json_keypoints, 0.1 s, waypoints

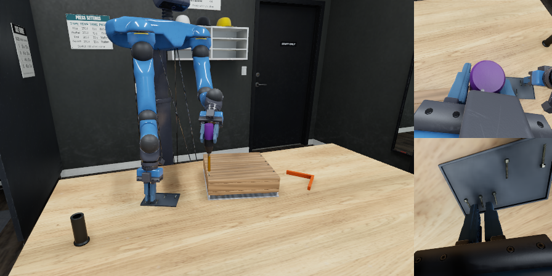R 502 -496 789, 10 -14 -99, 81 58 0, 12. L 645 -300 1027, 44 -64 -63, -82 -57 0, 41. Base. Camera 1286 -963 1317, -67 68 -30, 72 70 -1
{"right": {"points": [490.1, -478.8, 907.6, 489.2, -504.8, 789.4, 515.1, -486.3, 789.4]}, "left": {"points": [592.7, -223.7, 1103.0, 620.6, -317.2, 1026.9, 670.4, -282.8, 1027.0]}, "base": [0.0, 0.0, 0.000]}

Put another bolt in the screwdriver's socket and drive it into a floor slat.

{"right": {"points": [488.8, -479.8, 898.2, 487.8, -504.3, 779.6, 513.8, -485.9, 779.9]}, "left": {"points": [592.4, -221.1, 1097.6, 623.7, -312.2, 1021.6, 665.8, -283.6, 1021.8]}, "base": [0.1, 0.1, 0.000]}
